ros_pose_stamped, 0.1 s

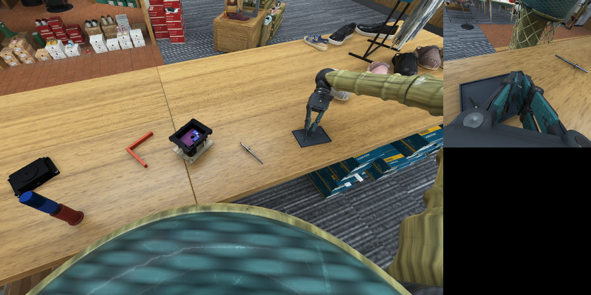R 692 -356 46, -79 27 -56, 33 94 0, 12. Base. Camera 124 3 652, 59 3 -81, 6 -100 0
pose: {position: {x: 0.6922, y: -0.3558, z: 0.0463}, orientation: {x: -0.147, y: -0.870, z: -0.078, w: 0.464}}
gripper: {position: 0.0115}
base: {forward: 0.0000, left: 0.0000, turn_left: 0.000}

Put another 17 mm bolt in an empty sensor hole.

pose: {position: {x: 0.6954, y: -0.3568, z: 0.0379}, orientation: {x: -0.140, y: -0.851, z: -0.082, w: 0.499}}
